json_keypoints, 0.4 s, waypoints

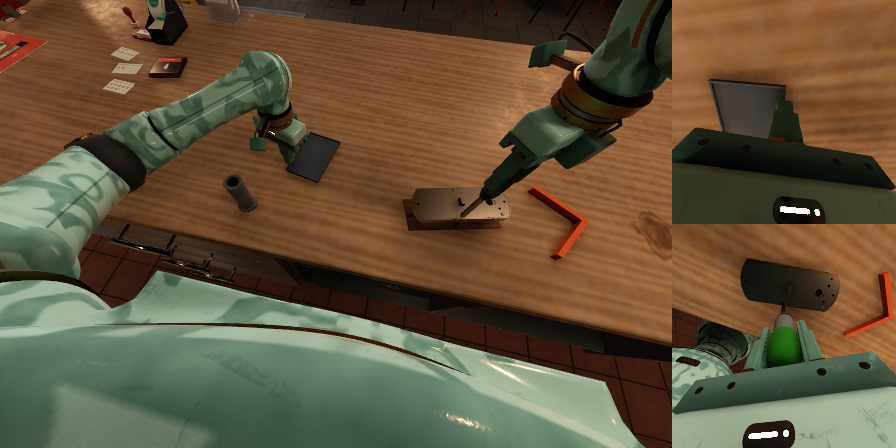R 438 -199 193, -1 0 -100, 60 -80 0, 35. L 531 223 22, 1 0 -100, 33 94 0, 0. Base. Camera 170 13 485, 40 9 -91, 23 -97 0
{"right": {"points": [439.0, -199.0, 312.8, 422.0, -177.5, 192.8, 454.7, -221.4, 192.8]}, "left": {"points": [530.3, 223.6, 141.7, 534.3, 232.8, 21.7, 527.7, 213.9, 21.7]}, "base": [0.0, 0.0, 0.000]}

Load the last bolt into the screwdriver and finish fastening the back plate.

{"right": {"points": [439.3, -199.1, 312.9, 425.3, -181.6, 192.9, 452.0, -217.6, 192.9]}, "left": {"points": [536.6, 216.9, 140.3, 540.3, 226.2, 20.3, 533.8, 207.2, 20.3]}, "base": [0.0, 0.3, 0.000]}
